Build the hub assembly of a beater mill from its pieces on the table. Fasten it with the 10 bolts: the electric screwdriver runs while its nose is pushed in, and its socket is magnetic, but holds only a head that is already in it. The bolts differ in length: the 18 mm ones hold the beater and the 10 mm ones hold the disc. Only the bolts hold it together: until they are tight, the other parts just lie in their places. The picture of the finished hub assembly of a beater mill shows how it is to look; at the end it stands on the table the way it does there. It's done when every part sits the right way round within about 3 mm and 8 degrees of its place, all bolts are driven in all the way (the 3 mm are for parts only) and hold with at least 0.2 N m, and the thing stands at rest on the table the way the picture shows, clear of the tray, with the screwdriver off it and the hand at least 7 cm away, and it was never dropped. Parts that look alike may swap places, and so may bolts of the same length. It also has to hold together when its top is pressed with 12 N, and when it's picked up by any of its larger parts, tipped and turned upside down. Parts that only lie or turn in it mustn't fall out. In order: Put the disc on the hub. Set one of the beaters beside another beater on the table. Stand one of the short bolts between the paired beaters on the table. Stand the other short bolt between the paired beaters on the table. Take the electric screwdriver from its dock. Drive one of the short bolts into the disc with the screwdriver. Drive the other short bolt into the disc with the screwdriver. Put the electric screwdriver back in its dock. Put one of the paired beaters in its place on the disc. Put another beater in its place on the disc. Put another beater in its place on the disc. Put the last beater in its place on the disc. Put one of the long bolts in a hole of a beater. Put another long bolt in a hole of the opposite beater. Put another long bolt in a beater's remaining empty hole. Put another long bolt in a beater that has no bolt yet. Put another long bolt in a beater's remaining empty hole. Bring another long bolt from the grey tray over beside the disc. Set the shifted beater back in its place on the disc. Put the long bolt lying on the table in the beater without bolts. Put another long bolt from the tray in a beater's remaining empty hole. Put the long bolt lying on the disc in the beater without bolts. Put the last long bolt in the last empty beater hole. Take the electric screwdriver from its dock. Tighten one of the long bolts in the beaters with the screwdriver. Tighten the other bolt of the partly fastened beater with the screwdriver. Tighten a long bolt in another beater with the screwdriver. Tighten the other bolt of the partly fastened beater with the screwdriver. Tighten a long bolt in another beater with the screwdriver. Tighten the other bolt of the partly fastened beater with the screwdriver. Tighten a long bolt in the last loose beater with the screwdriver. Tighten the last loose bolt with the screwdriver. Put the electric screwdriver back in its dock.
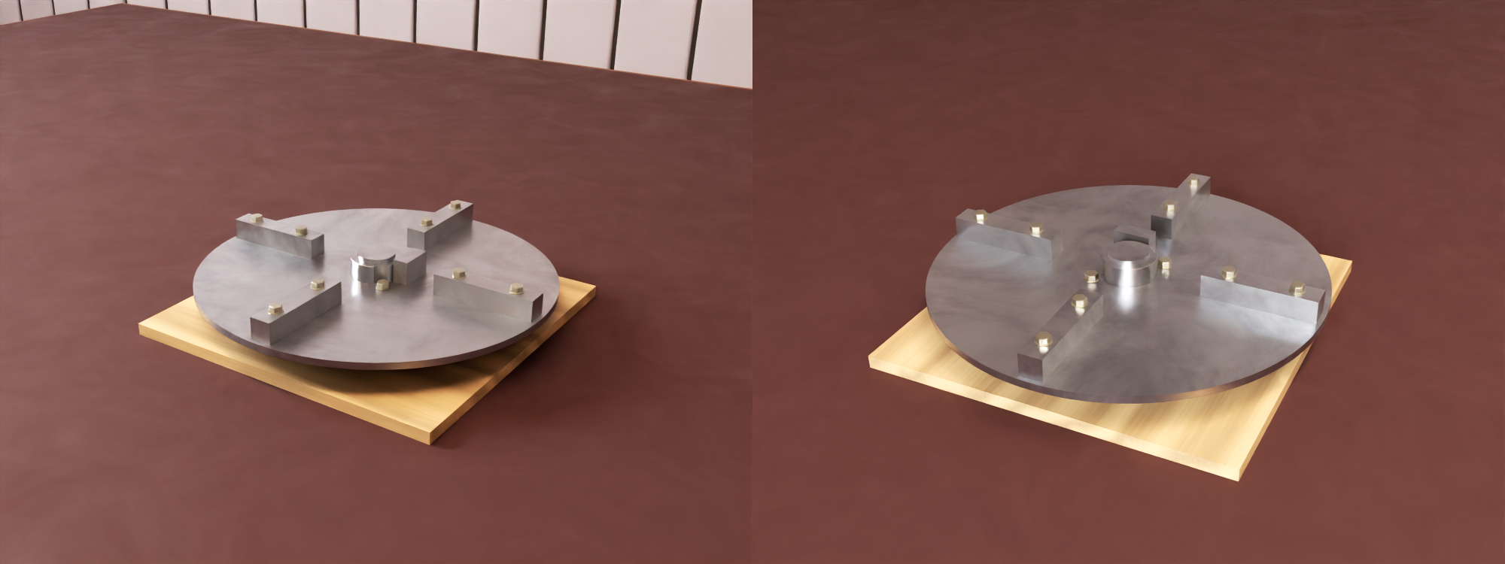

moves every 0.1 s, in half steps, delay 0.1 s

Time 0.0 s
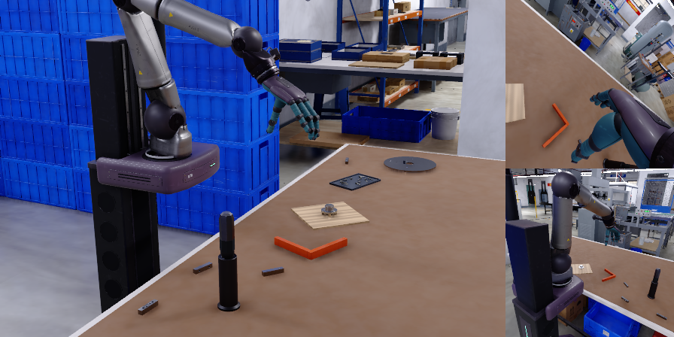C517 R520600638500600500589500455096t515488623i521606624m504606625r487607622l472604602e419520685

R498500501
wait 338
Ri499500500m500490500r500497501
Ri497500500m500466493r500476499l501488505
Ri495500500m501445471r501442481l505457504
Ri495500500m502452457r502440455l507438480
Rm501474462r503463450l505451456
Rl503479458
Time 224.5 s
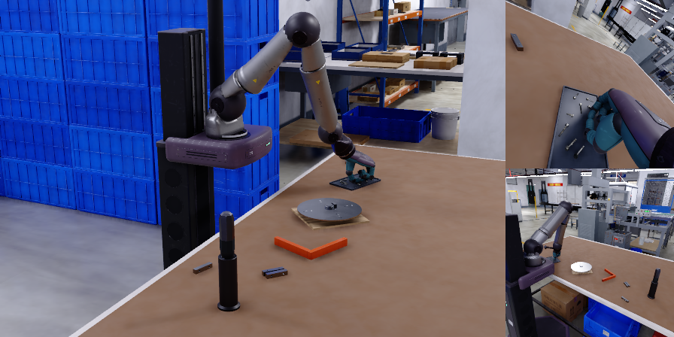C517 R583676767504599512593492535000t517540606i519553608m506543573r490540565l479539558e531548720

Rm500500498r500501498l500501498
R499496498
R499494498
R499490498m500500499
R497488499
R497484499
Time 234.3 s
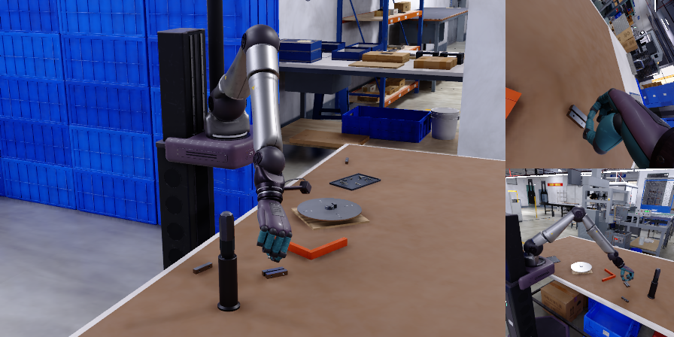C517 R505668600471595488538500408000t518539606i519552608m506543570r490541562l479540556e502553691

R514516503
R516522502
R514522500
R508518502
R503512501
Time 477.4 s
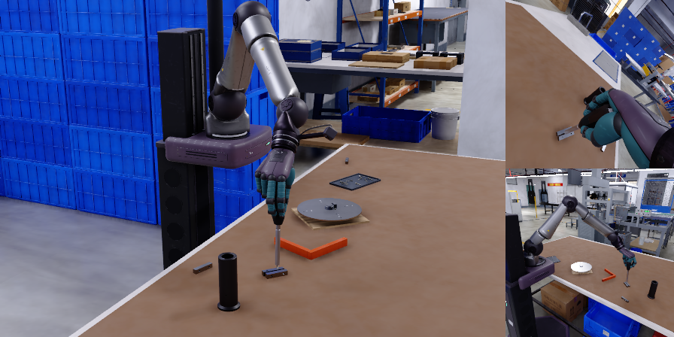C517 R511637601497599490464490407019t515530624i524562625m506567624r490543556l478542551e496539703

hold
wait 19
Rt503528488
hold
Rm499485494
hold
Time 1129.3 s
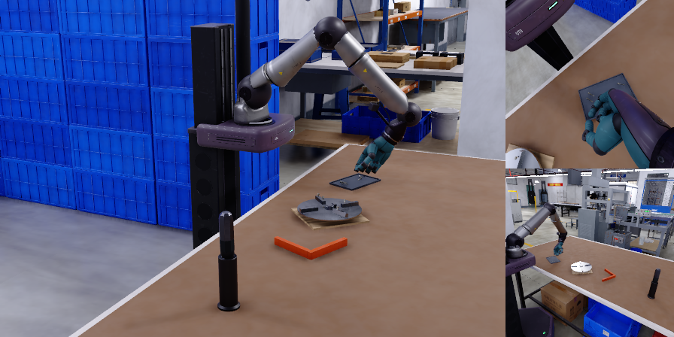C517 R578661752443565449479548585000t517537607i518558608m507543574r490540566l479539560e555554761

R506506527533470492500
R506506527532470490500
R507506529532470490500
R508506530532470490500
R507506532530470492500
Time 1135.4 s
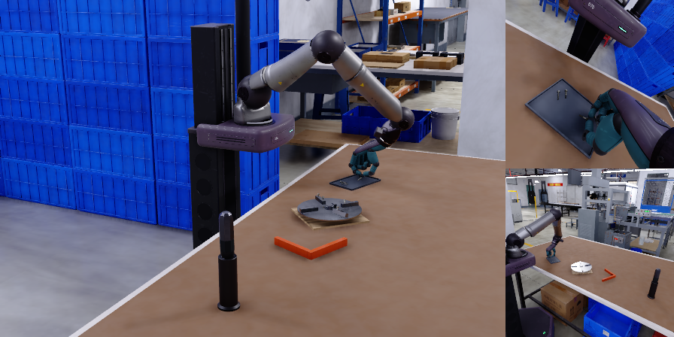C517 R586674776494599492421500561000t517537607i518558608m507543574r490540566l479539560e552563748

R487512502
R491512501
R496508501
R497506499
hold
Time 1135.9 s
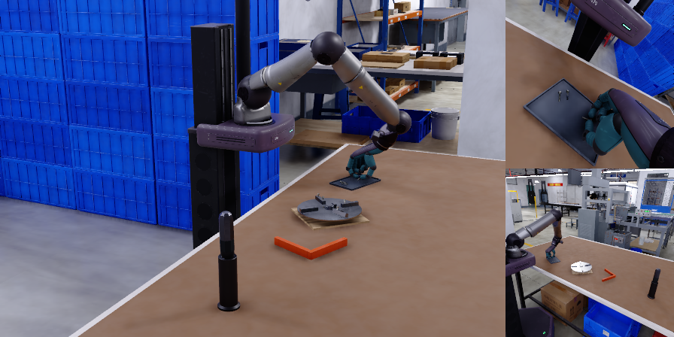C517 R584676776494599492421500561000t517537607i518558608m507543574r490540566l479539560e552564747

R498502501
hold
hold
hold
Rt500499500
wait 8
Rt500500501
R499498498
Rt500504500i500495500
hold
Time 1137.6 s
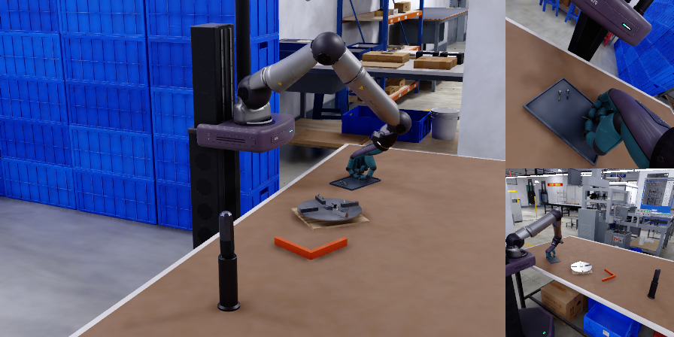C517 R584677776494599492421500561000t518537607i519557608m507543574r490540566l479539560e552564747

R497498499t500504500i501495500
Rt500501499i500499499r500500499l500500499
Rm500500498r500500498l500500498
R497496499t500501499i500499499
R497494499m500500497r500500498l500501498
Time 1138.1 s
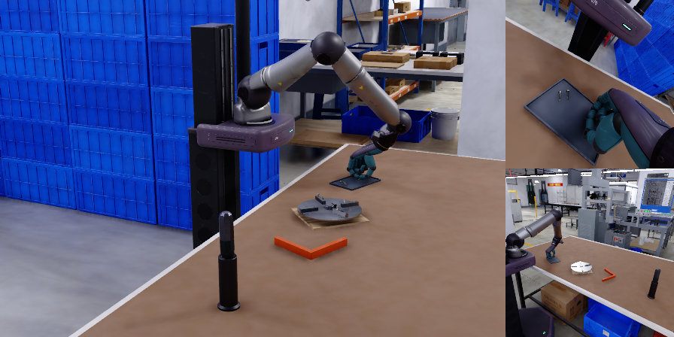C517 R584676776494599492421500561000t517540606i519553607m507543573r490540565l479539559e552564747

R500490500
R500488500
R500484500
R500480500
R498474501
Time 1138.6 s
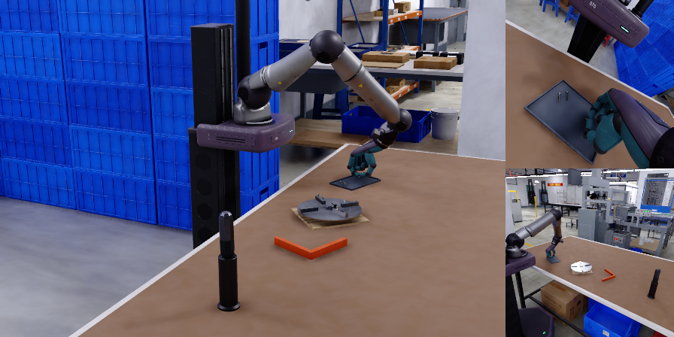C517 R584674776494599492421500561000t517540606i519553608m507543571r490540563l479540557e551563747

R498472501r500501499
R497480499
hold
hold
hold
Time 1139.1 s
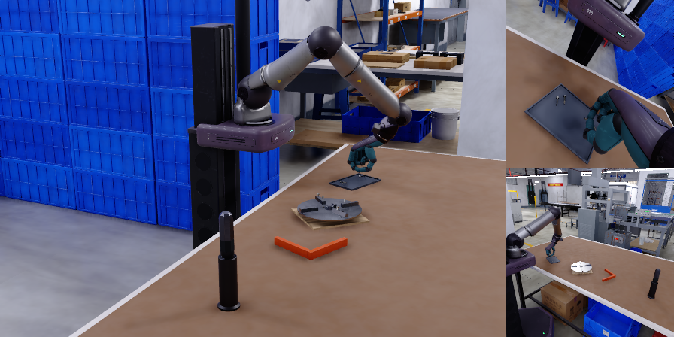C517 R584670776494599492421500561000t517540606i519553608m507543571r490541562l479540557e549560748

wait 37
Rt501501500
hold
hold
hold
hold
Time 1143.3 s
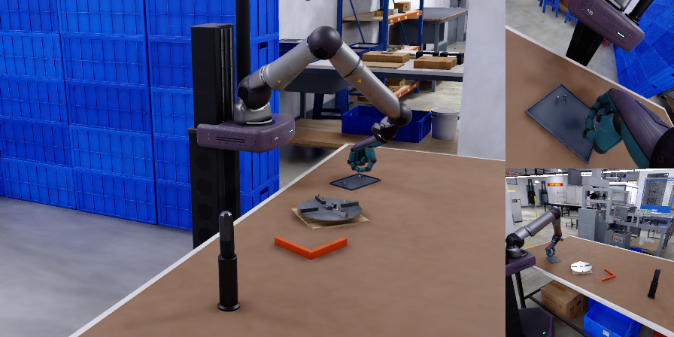C517 R584670776494599492421500561000t518540606i519553608m507543571r490541562l479540557e549560748

hold
hold
hold
Rt500501500
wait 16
Rt499501499
hold
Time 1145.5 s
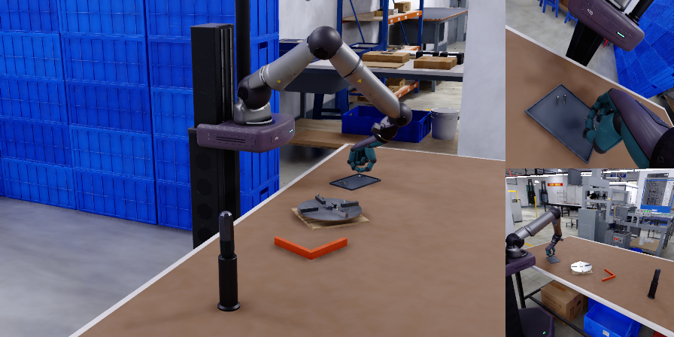C517 R584670776494599492421500561000t518540606i519553608m507543571r490541562l479540557e549560748

hold
hold
hold
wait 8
Ri500498499
hold
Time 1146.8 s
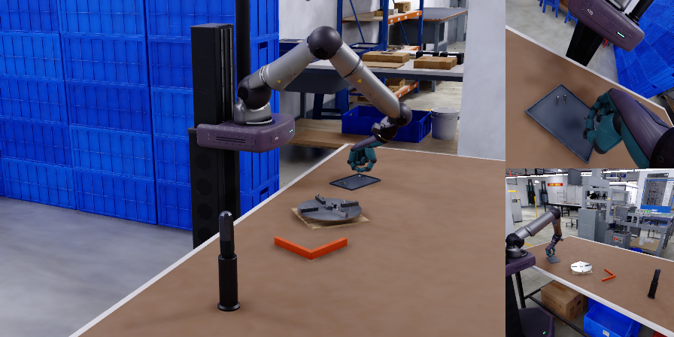C517 R584670776494599492421500561000t517540606i519553608m507543571r490541562l479540557e549560748

hold
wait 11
Rt501501500
hold
hold
hold
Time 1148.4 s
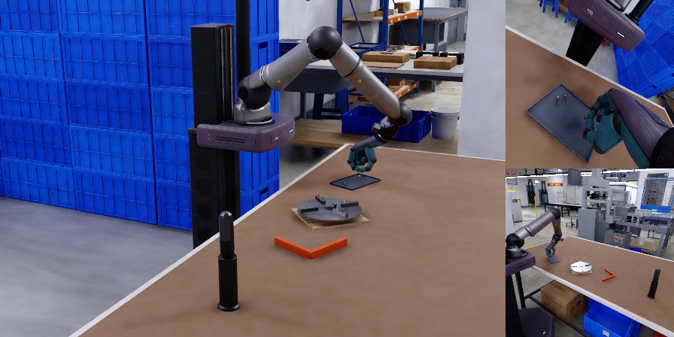C517 R584670776494599492421500561000t518540606i519553608m507543571r490541562l479540557e549560748

hold
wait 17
R500496500
R499490498502502499500
R501484497502508496500
R504478495503516491500
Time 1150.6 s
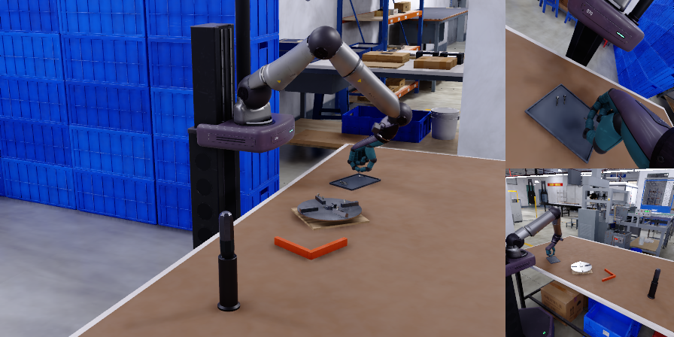C517 R584670776494599492421500562000t518540606i519553608m507543571r490541562l479540557e549560748

R511474495506524487500
R517476493506530484500
R521480496507534481500
R523482494505538479500
R524482493505540479500
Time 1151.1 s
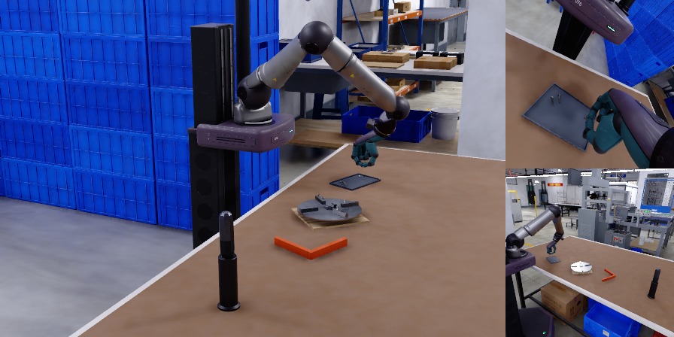C517 R588665775502600496434505575000t518540606i519553608m507543571r490541562l479540557e542556745

R523484492505540479500
R524488489504540481500
R524488486502540482500t499501499
R524488486502540482500
R524488482501540480500
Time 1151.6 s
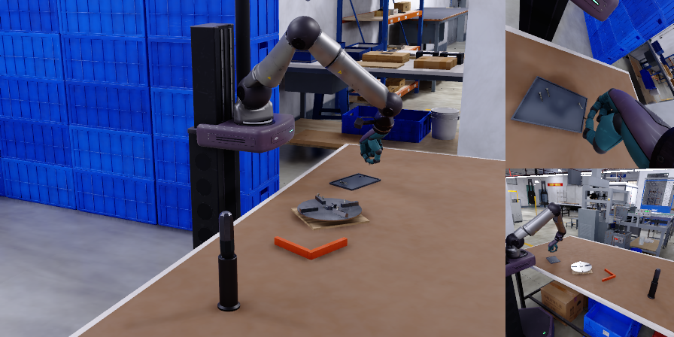C517 R594662773516599496461510592000t518540606i519553608m507543571r490541562l479540557e533552742

R523490480499540481500t500501500
R523490477499540484500
R525492476499540484500
R524492472497540485500
R522492471497540485500
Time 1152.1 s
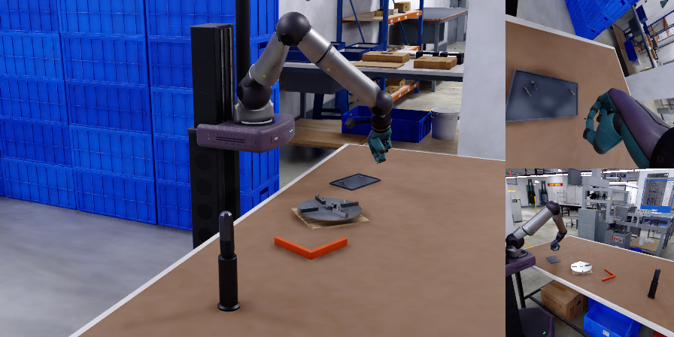C517 R600660768526596489493514599000t517540606i519553608m507543571r490541562l479540557e525549741

R520492469496540486500
R521492467494542484500
R519492463494542484500
R518490462494542487500
R515492461494542487500
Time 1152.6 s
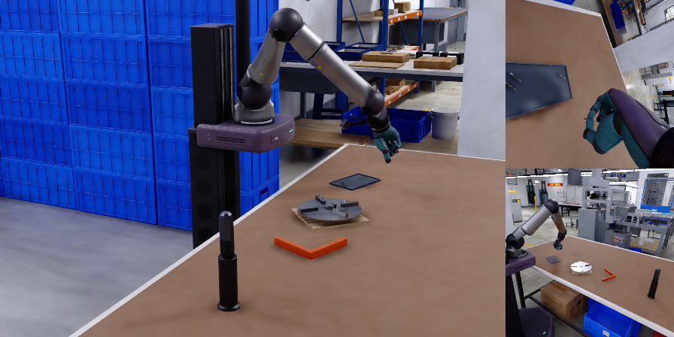C517 R605658760531592476526516595000t517540606i519553608m507543571r490541562l479540557e520546741

R515492461492542488500
R513494458492542488500
R510494457491542489500
R506492455491542489500
R503492455491542489500
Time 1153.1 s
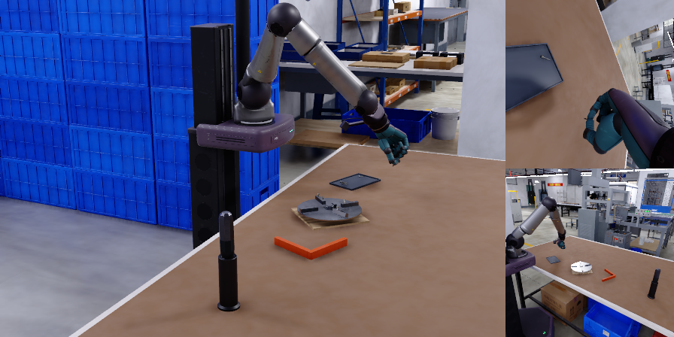C517 R609657750529588461556517581000t517540606i519553608m507543571r490541562l479540557e519542745

R500492454490542492500
R499492452490542492500
R498492451490542492500
R495494450488544493500
R494496451488544493500
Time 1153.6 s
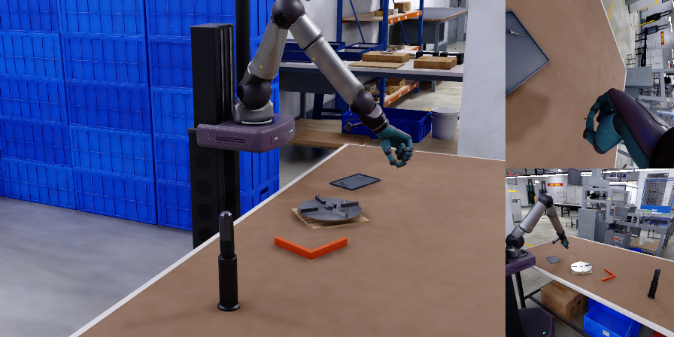C517 R609655739520583447580517557000t517540606i519553608m507543571r490541562l479540557e523537753

R493496454487542494500
R489496452487542494500
R485494452488542496500e546492551
R483494453488542496500
R482494455486542497500
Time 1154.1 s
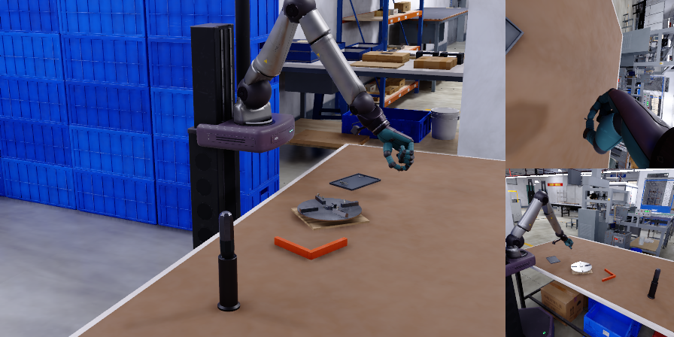C517 R607654728504577436595517526000t517540606i519553608m507543571r490541562l479540557e532534764

R481496457486540497500
R480496460487540499500
R479498461487538499500
R477498462488538501500
R475500463488536501500
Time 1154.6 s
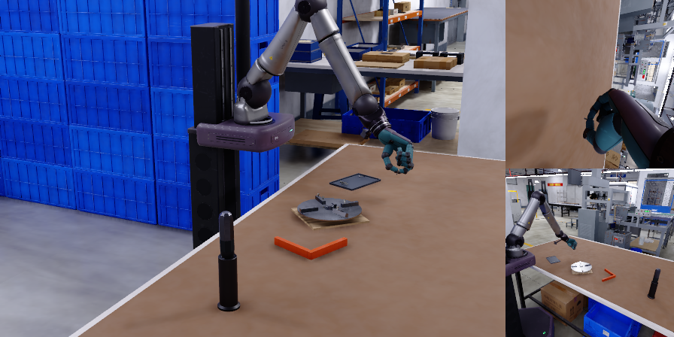C517 R602653718484571431599516494000t517540606i519553608m507543571r490541562l479540557e542535774

R475498463488538501500t501501499
R473498467488536501500
R472498468488538501500
R469498468487538502500
R467498469488540503500t500501500
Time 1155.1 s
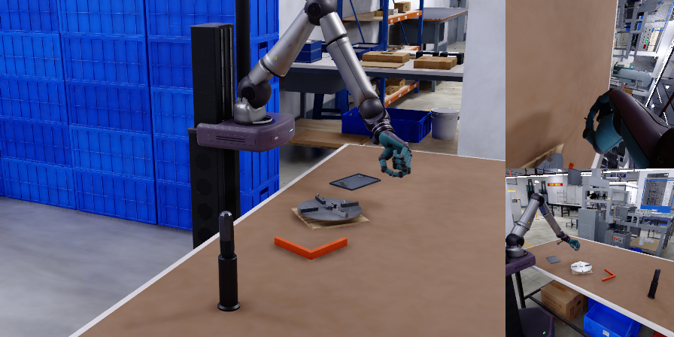C517 R596653710464565433593514465000t518540606i519553608m507543571r490541562l479540557e549538780

R466498470486540504500
R465500473486542504500
R462502475486542504500
R460502476487544506500
R460500476487542506500
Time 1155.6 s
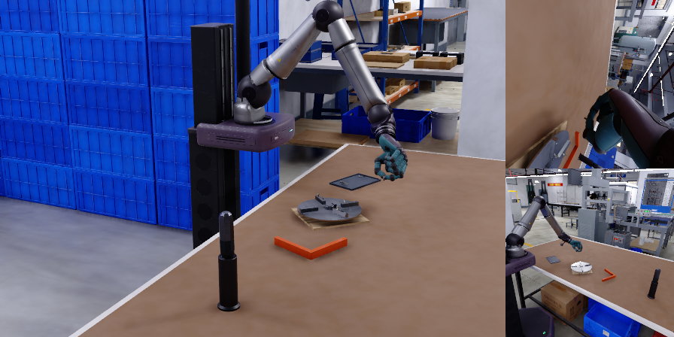C517 R588652704443557441576512437000t518540606i519553608m507543571r490541562l479540557e555543779

R461500478487542506500
R461500481487542506500
R461500485488542508500
R461502488488542508500
R463504491489542509500
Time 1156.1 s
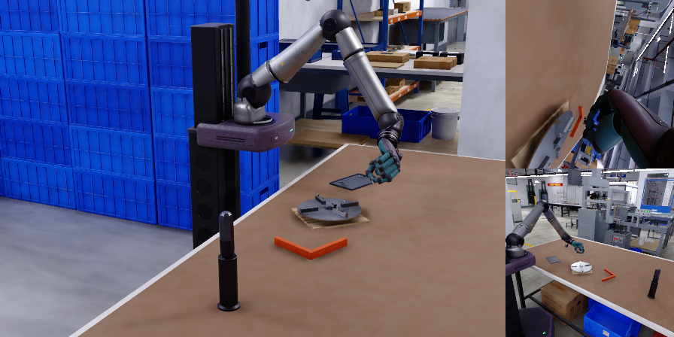C517 R579652700424549458551507414000t518540606i519553608m507543571r490541562l479540557e561550776

R464502493488542511500
R466502496489540512500
R467504498491540511500
R468510500492538510500
R470516498492534510500
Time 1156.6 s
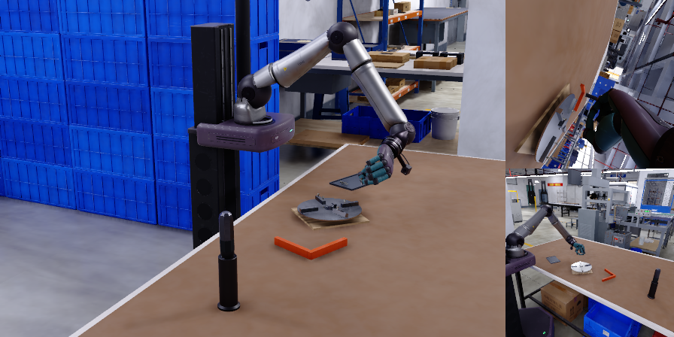C517 R571653699410540481521502402000t518540606i519553608m507543571r490541562l479540557e566560771

R474522498494528509500
R483528497496518505500
R492530496
R498530497
R499528498
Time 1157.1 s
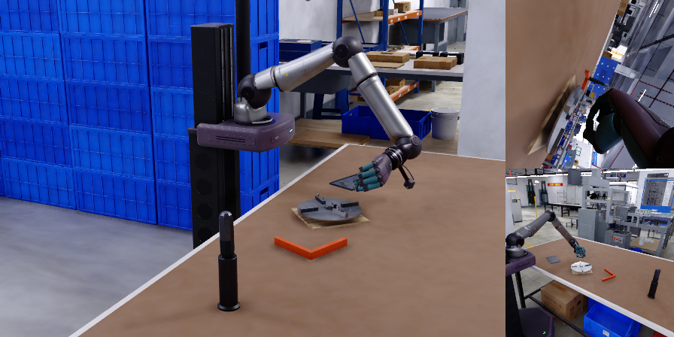C517 R566658699406535497502499400000t518540606i519553608m507543571r490541562l479540557e569569766

R500522500500500500500
R498516501
hold
hold
hold
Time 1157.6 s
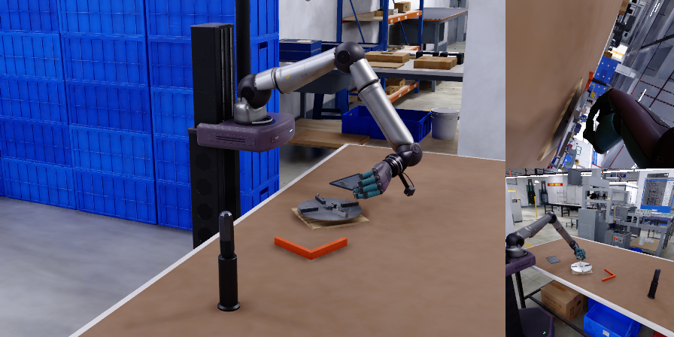C517 R566662699406535498502499400000t518540606i519553608m507543571r490541562l479540557e570573765

hold
hold
Rt500501499
hold
Ri500499500
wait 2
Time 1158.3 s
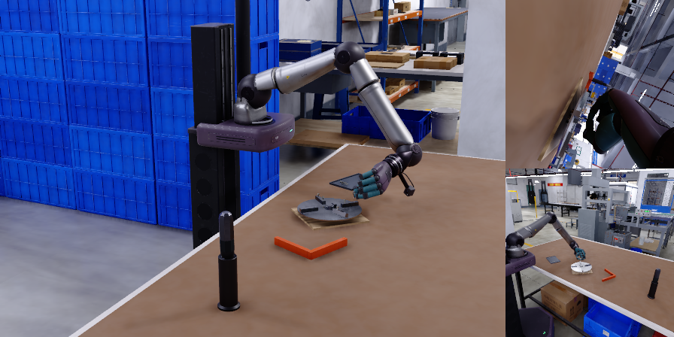C517 R566662699406535498502499400000t518540606i519553608m507543571r490541562l479540557e570573765

hold
hold
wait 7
Ri500499499
hold
hold
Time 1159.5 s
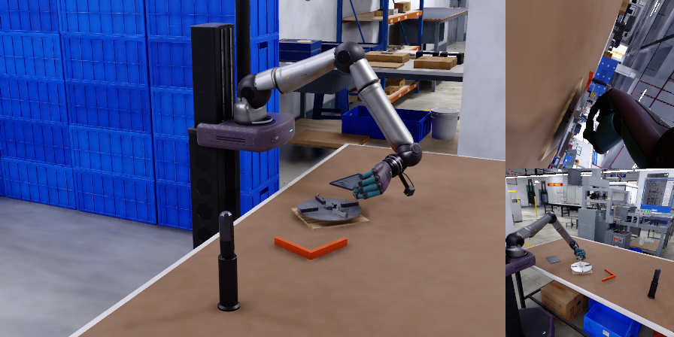C517 R566662699406535498502499400000t518540606i519553608m507543571r490541562l479540557e570573765

hold
hold
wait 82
Rt499501500
hold
hold
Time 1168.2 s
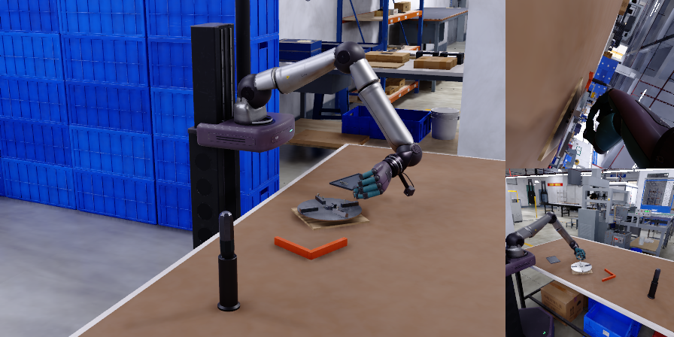C517 R566662699406535498502499400000t517540606i519553608m507543571r490541562l479540557e570573765

hold
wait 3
R497502499
R496508498
R496512498
R499510498
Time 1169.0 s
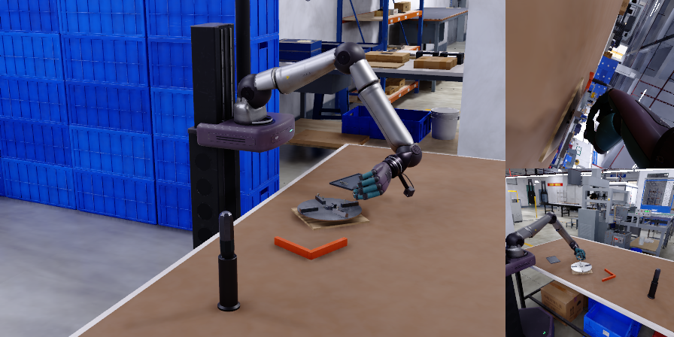C517 R566663699406535498502499400000t517540606i519553608m507543571r490541562l479540557e570574765

R499506498t501501499
R500504500
hold
R498500501
hold
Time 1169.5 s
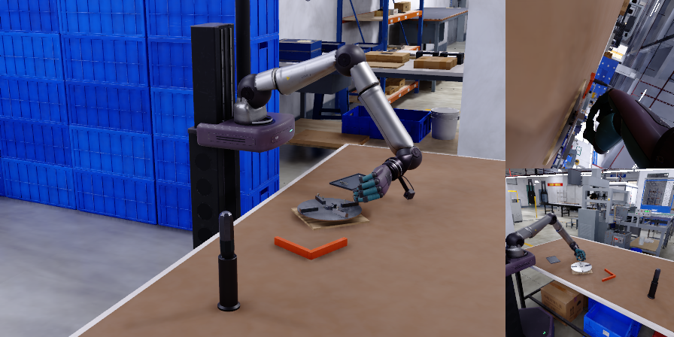C517 R566665699406535498502499400000t518540606i519553608m507543571r490541562l479540557e571575765

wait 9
R498504501
R500510500
R500510500
R500506500
hold
hold
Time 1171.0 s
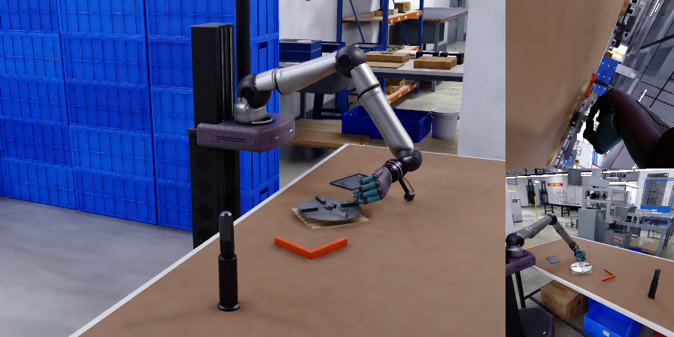C517 R566666699406535498502499400000t518540606i519553608m507543571r490541562l478540557e571576764

Rt500501500
hold
hold
hold
hold
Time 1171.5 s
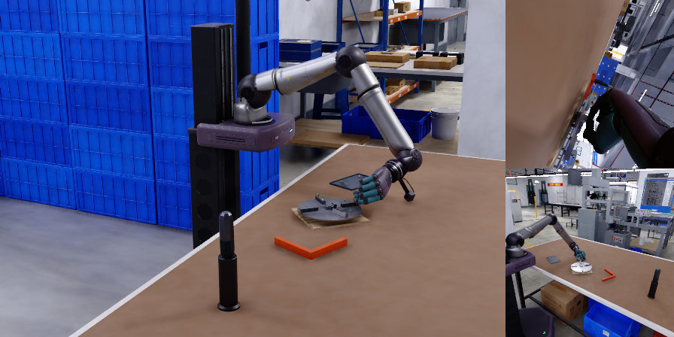C517 R566666699406535497502499400000t518540606i519553608m507543571r490541562l479540557e571576764

hold
hold
hold
hold
hold
